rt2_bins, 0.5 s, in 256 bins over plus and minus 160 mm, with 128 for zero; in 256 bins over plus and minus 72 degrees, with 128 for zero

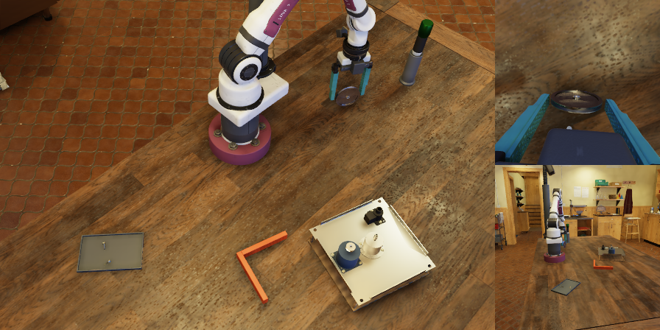R 110 322 806, 6 -5 -100, -50 -86 1, 80. Camera 673 -657 1880, -42 44 -79, 70 71 2

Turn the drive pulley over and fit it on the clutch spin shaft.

0 133 126 128 165 184 139 0
